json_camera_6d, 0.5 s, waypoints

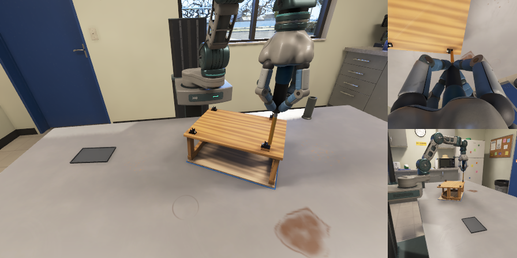R 206 -62 433, 6 88 47, 41 40 -82, 16, tips 0 -17 154, 17 0 155, 0 18 155, -17 0 155. Base. Camera 448, -4 -86 -51
{"arm": {"position": [0.206, -0.062, 0.433], "rotation": [0.910, -0.239, 0.338, 0.410, 0.405, -0.818], "gripper": 0.016, "thumb": [0.000, -0.017, 0.154], "index": [0.017, 0.000, 0.155], "middle": [0.000, 0.018, 0.155], "ring": [-0.017, 0.000, 0.155]}, "base": [0.000, 0.000, 0.000]}

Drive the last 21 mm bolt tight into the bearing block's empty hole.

{"arm": {"position": [0.206, -0.061, 0.433], "rotation": [0.910, -0.238, 0.339, 0.410, 0.406, -0.817], "gripper": 0.001, "thumb": [0.001, 0.001, 0.143], "index": [-0.011, 0.001, 0.136], "middle": [0.003, -0.016, 0.128], "ring": [0.013, 0.001, 0.134]}, "base": [0.000, 0.000, 0.000]}
